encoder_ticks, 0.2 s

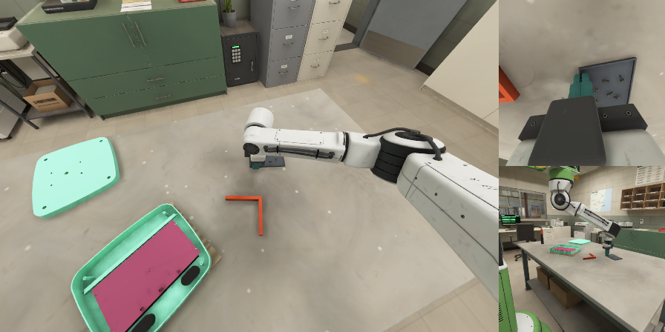R joints 43 64 -102 93 62 -80 -17, 865 14 775, 2 1 -100, 95 -30 1, 3. Torso joints 440. Base. Head -20 56. Camera 509 171 1348, 52 -19 -83, -34 -94 0
2534,2772,890,3103,2757,1140,1850,3,440,0,0,2048,1822,2686

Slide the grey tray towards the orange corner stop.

2580,2759,865,3181,2736,1114,1896,0,440,0,0,2048,1823,2686
